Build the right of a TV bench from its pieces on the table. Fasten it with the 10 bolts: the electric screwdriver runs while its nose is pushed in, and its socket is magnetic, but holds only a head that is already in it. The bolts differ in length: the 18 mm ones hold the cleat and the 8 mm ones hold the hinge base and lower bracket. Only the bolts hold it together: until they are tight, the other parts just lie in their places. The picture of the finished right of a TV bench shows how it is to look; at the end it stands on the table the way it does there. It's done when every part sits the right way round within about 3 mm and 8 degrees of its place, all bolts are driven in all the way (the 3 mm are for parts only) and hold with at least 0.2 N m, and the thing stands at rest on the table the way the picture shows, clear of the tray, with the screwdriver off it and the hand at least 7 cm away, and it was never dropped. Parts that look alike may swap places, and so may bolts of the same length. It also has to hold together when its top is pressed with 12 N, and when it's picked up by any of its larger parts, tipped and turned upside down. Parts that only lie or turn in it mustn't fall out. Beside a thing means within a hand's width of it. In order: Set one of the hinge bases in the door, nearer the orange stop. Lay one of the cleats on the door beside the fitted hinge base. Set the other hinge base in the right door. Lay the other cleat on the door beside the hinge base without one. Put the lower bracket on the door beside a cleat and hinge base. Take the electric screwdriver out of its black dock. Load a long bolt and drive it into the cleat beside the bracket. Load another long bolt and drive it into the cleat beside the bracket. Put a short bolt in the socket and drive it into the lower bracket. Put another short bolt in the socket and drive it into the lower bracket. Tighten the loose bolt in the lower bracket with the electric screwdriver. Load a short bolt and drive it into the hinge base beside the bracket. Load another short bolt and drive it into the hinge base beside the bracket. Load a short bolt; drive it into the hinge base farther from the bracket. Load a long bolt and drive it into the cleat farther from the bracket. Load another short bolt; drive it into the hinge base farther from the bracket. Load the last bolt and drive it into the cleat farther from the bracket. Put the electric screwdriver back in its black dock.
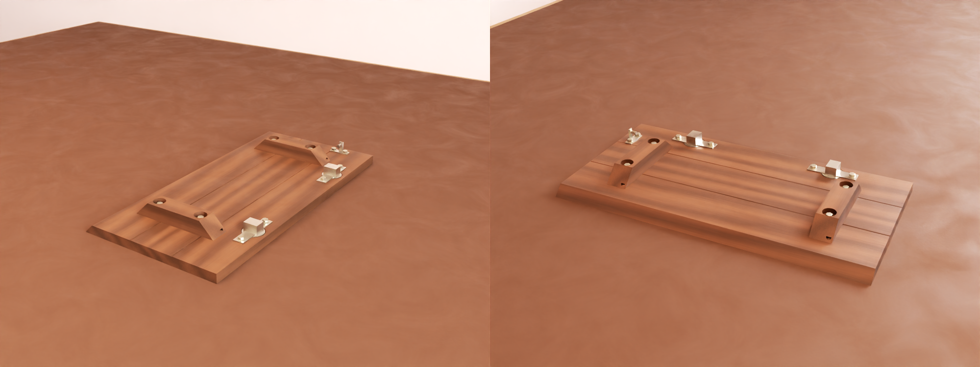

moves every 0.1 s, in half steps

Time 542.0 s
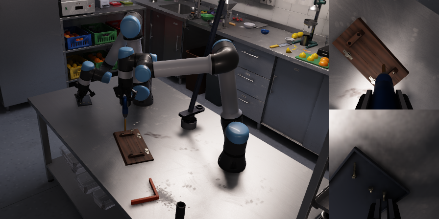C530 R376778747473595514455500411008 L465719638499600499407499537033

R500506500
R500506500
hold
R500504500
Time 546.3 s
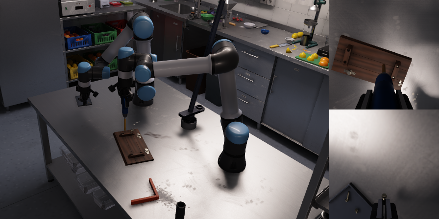C530 R390773728495598521467518407002 L464719639498600500441499581033

R564496413506486463500 L500498500500540500500
R564498413503486463500 L500498500500526500500
R563500414503486463500 L500498500500514500500
R564500413503486460500
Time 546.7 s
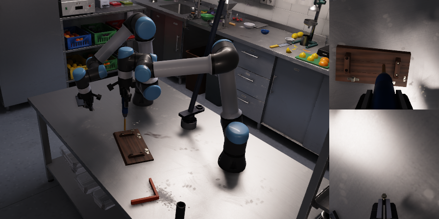C530 R404772709518595526484529406002 L464719639499600500456499590033

R564498413500488460500
R563498411498488462500
R563496411498488462500
R563496411497490461500
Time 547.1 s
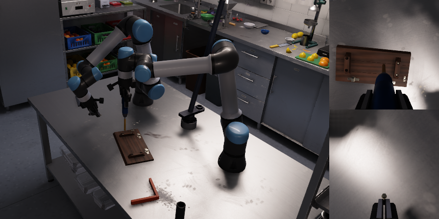C530 R418771690540587529501531405002 L464719639499600500456499590033

R563496411495490459500
R564496413495490459500
R564498413494492461500
R563498411491494461500
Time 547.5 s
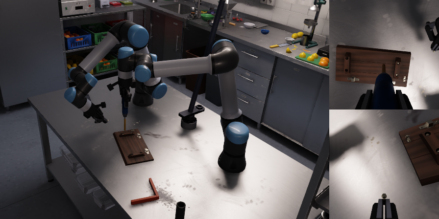C530 R432770671560574531517526405002 L464719639499600500456499590033

R561498413491494461500
R561496410491494461500
R562496409490494460500
R561496410490496460500
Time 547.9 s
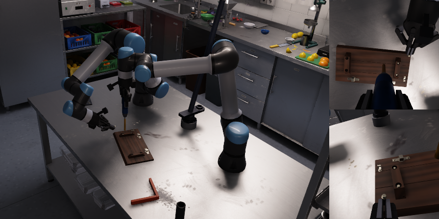C530 R444769654575559531527515405002 L464719639499600500456499590033

R561498413490498460500
R562498419490498462500
R558500442491500471500
R551502475495502485500
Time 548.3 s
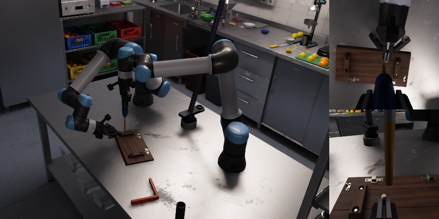C530 R459768638587540530532501405002 L464719639499600500456499590033

R532502496
R516500500500502497500
R503500500
hold
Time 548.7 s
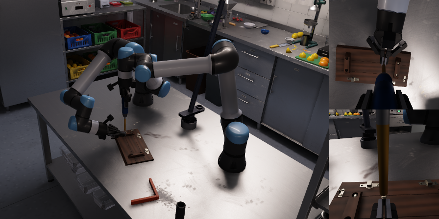C530 R462768638588538529531500405002 L464719639499600500456499590033

hold
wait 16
L503498500500500497500
L503498500501500496500
hold
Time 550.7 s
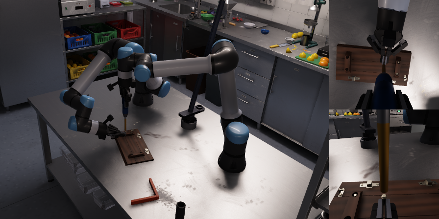C530 R462768638588538529531500405002 L465719639500600500456500590033

L500500500
L500502500
L500504500
L500504500
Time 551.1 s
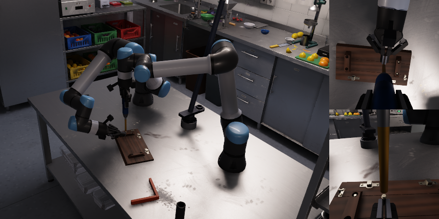C530 R462768638588538529531500405002 L465720639500600501456500590033

L500504500
L500504500
L500504500
L500502500
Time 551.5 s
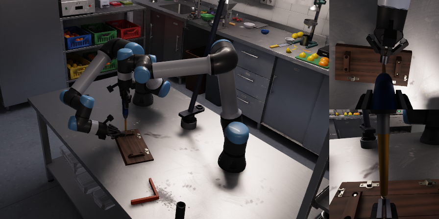C530 R462768638588538529531500405002 L465721639500600501456500590033

L500502500
L500504500
L500504500
L500502500
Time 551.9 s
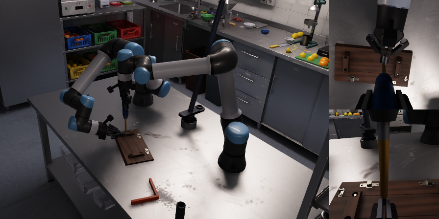C530 R462768638588538529531500405002 L465723639500600501456500590033

L500500500500502500500
R500498500 L500500500500512500500
L500500500500522500500
L500500500500524500500
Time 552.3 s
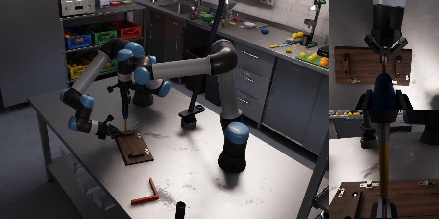C530 R462768638588538529531500405002 L465723639501600501462500592033

L500498500500520500500
L500498500500512500500
L500500500
hold
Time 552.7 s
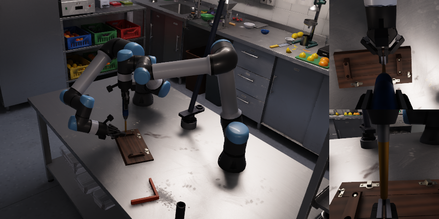C530 R462768638588538529531500405002 L465723639501600501473500596033

hold
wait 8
R500500500500500500514
R500500500500500500504
hold
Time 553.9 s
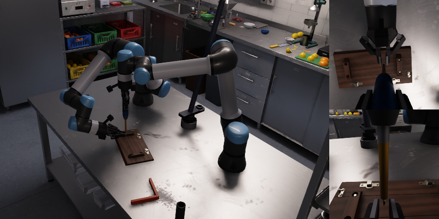C530 R462768638588538529531500405015 L465723639501600501473500596033

hold
hold
hold
hold
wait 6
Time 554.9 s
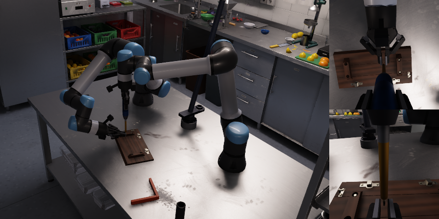C530 R462768638588538529531500405010 L465723639501600501473500596033

hold
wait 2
R497500500
R489496498 L505500494
R480494493499500502500 L513500485
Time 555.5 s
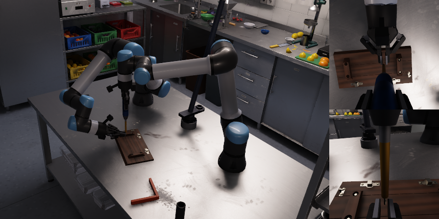C530 R461768638588538529531500405010 L465723638501600501473500596033

R487514497495500515500 L526500467
R503542503491500526500 L537504450
R510546503493498523500 L549506434
R506536502497500513500 L557506427
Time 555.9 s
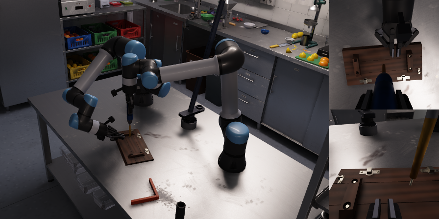C530 R460774637582550527531500405010 L473724628500600501473499596033

R502518501498500506500 L561506423
R500506500 L559508422
R500500500499500502500 L552512434
L543518447
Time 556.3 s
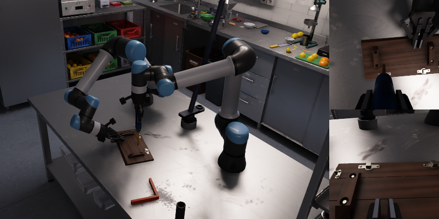C530 R460777638581553527531500405010 L484726614500600501473499596033

L523522470
L506522490
L500514500
hold
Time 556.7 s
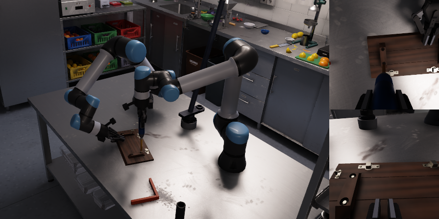C530 R460777638581553526531500405010 L489731608501600501473499596033

hold
R500500500 L500498500
hold
hold
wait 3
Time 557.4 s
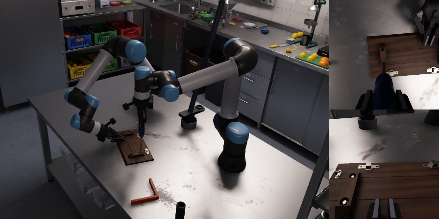C530 R460777638581553526531500405010 L489731608501600501473499596033

hold
hold
hold
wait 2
L498498499502500501500
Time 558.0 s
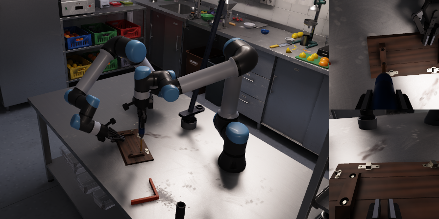C530 R460777638581553526531500405010 L489731608501600501473499596033

L500498497
hold
hold
L500500500
L500502500
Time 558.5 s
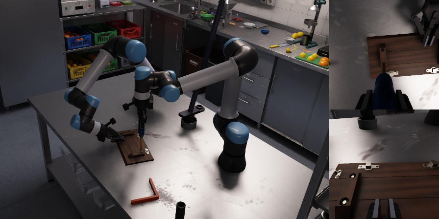C530 R460777638581553526531500405010 L489731608500600501473499596033

L500502500
hold
L500502500
hold
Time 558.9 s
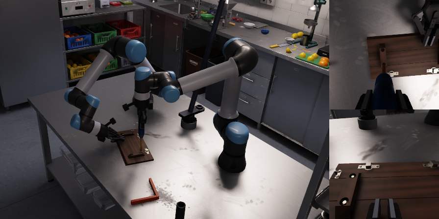C530 R460777638581553526531500405010 L489732608500600501473499596033

L500502500
hold
L500502500
L500504500
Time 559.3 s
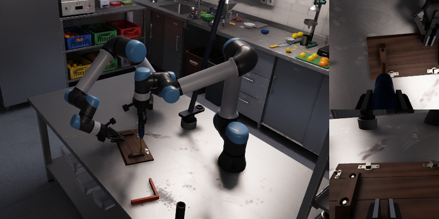C530 R460777638581553526531500405010 L489733608500600501473499596033

L500504500
L500504500
L500504500
L500504500
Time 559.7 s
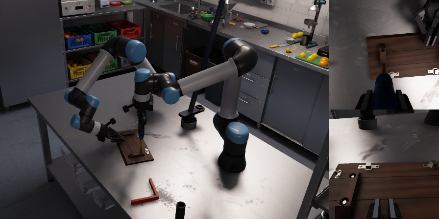C530 R460777638581553526531500405010 L489734608500600501473499596033

L500502500
L500502500
hold
L500498500
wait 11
L498496499501500498500
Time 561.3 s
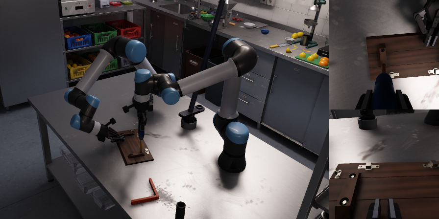C530 R460777638581553526531500405010 L489735608500600501473499596033

hold
hold
hold
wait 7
L500500500
